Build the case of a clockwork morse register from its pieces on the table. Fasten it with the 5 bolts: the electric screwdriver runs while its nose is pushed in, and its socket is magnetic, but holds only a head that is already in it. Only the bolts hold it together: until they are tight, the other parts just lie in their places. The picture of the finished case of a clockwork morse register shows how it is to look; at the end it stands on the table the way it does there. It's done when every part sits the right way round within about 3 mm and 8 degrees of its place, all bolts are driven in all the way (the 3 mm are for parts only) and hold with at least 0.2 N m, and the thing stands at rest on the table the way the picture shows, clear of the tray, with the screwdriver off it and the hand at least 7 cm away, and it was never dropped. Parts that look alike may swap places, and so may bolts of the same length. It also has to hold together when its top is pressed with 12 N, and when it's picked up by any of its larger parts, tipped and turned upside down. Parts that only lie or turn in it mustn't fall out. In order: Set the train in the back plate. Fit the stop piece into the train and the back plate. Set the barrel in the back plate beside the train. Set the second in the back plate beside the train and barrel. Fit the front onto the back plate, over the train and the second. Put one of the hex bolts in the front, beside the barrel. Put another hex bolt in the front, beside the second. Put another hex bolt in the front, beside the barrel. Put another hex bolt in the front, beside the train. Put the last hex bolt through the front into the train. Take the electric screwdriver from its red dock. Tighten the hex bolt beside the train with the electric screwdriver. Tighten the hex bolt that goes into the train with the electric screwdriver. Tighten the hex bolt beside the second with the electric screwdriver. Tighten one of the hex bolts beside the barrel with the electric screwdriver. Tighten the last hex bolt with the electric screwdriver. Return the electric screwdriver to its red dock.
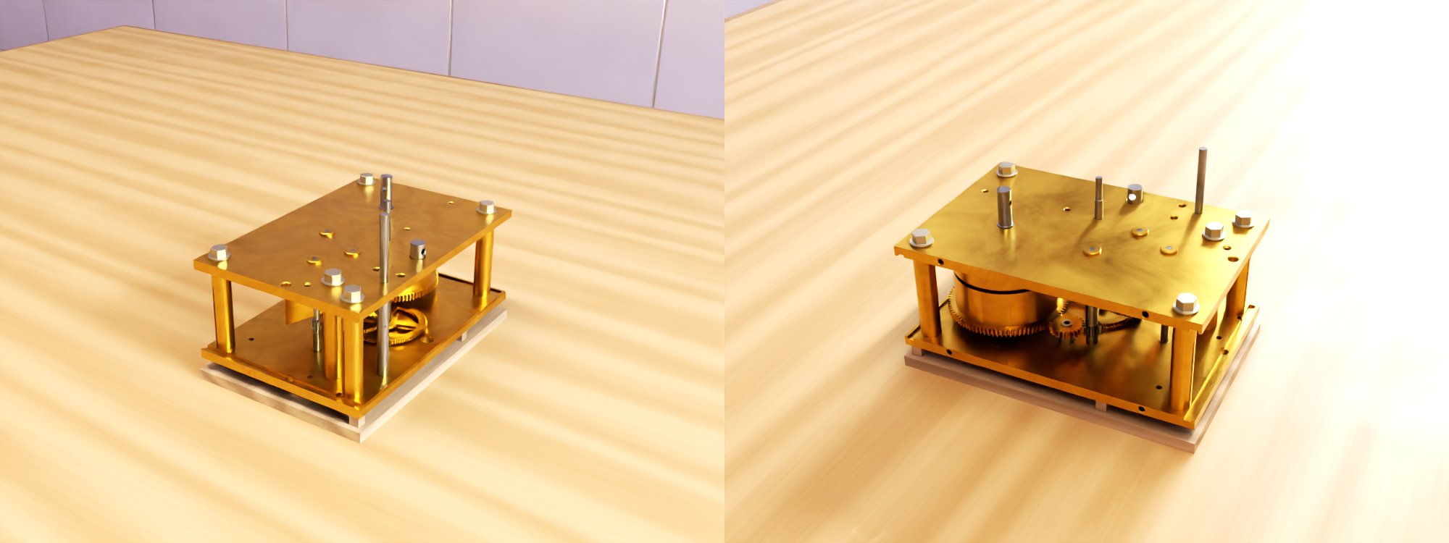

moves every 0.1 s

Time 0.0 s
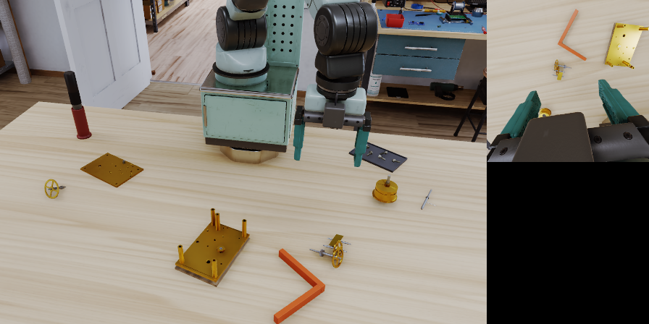C534 R536610406500600500402500520094e516520478

hold
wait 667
R498503498499499501500
R494507494497497502490
R487517487492494503500
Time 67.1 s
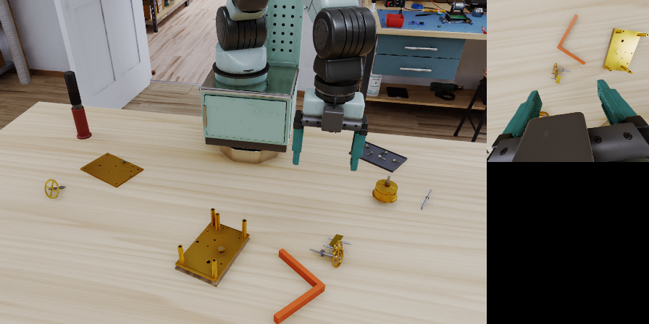C534 R535613404498600496401499516084e516521478

R481527481488490504482
R478534479486485505500
R478538480485481505488
R484539485485479504500
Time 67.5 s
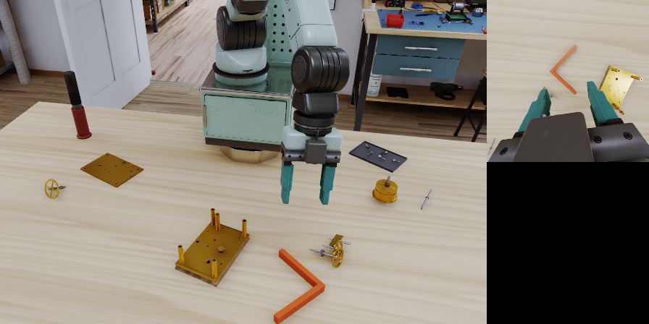C534 R525628395495597475401493493060e515523475

R490538491485478502489
R498538499486477500500
R504536506488477497489
R511535513489476495500
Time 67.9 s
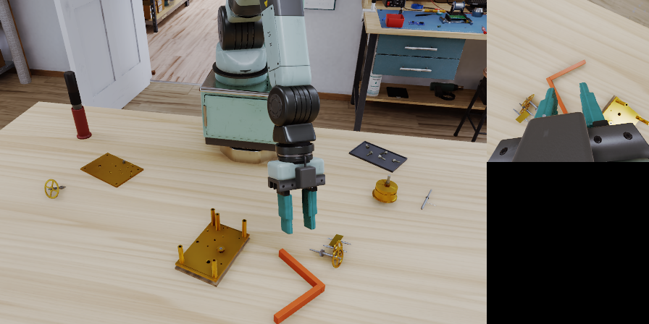C534 R525645395509590457409490460038e510527470

R516535520490477493490
R520535527491478491500
R522533531492480489492
R523532535492482488500
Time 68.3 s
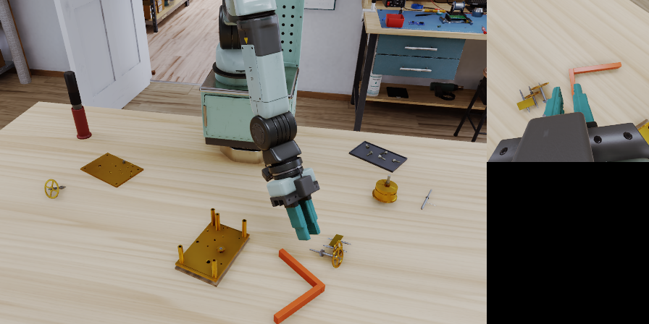C534 R534660408536580452425494434020e500535462

R522528535494484488496
R517521528496489489500e487527484
R511516519497493492500
R506513510499496496500
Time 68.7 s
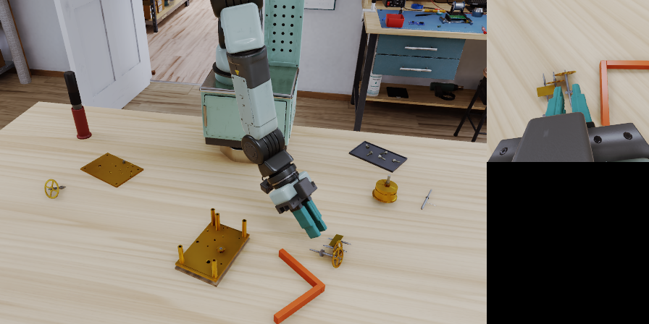C534 R541669419553571454435500424016e495546454

R502509503
R500504500
R499501500500500500500
hold
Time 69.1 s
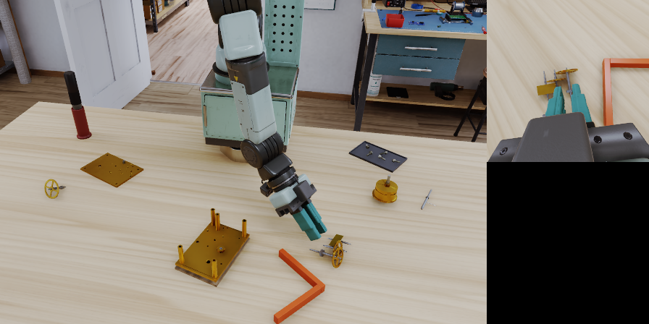C534 R541670419554571455436500423016e494549453

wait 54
R500501500
R500503500
R500504500
R500505500
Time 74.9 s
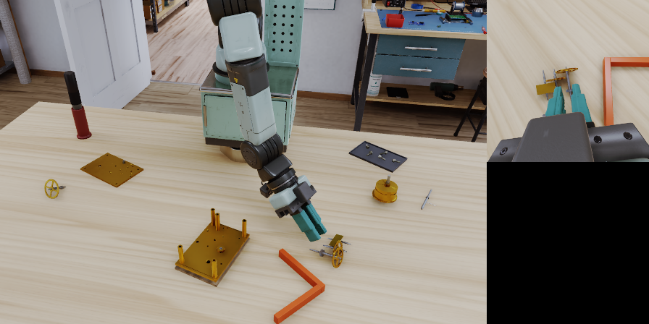C534 R541672419554571455436500423016e494550453

R500505500
R499506500
R499506500
R500505500
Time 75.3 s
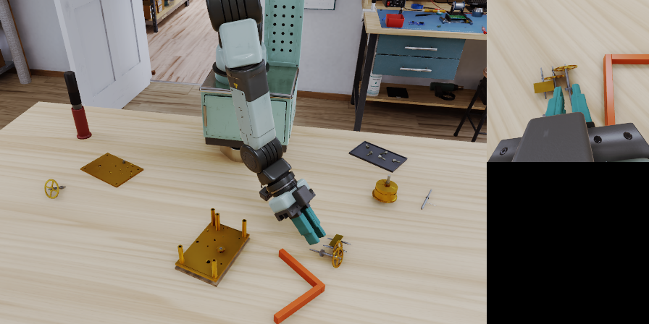C534 R541674419554571455436500423016e494552452

R500505500
R499505500
R499505500
R500505501
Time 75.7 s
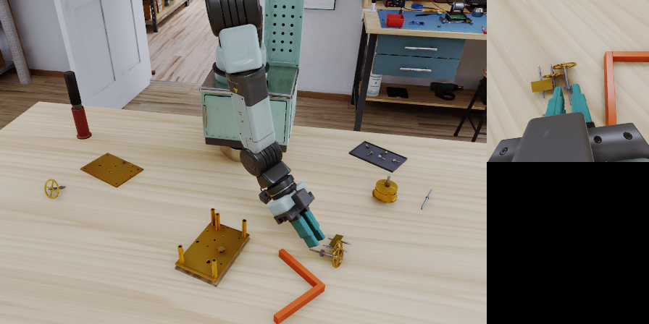C534 R541676419554571455436500423016e494555451

R500505501
R500505500
R500504500
R500505500
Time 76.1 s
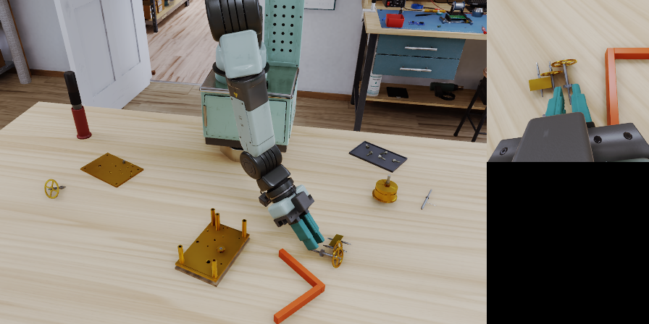C534 R541679419554571455436500423016e495557450

R500505500
R500505500
R500505499
R500504500
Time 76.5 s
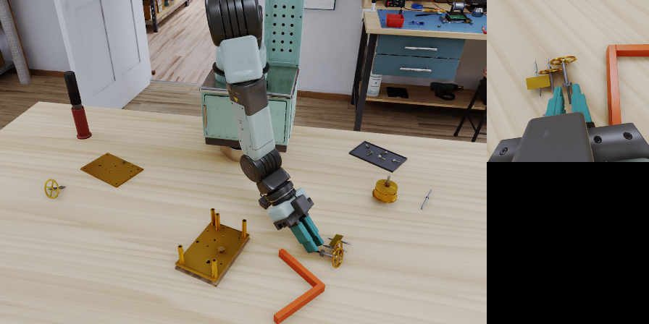C534 R541681419554571455436500423016e495559449

R500503501
R500503501
R500503500
R500502500
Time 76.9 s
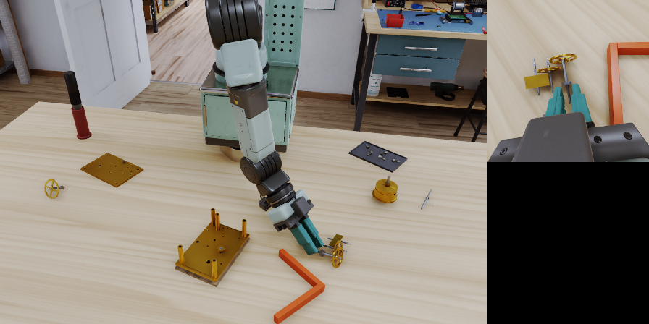C534 R541682419554571455436500423016e495560449

R500502500
R500500500
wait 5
R500500500500500500484
hold
hold
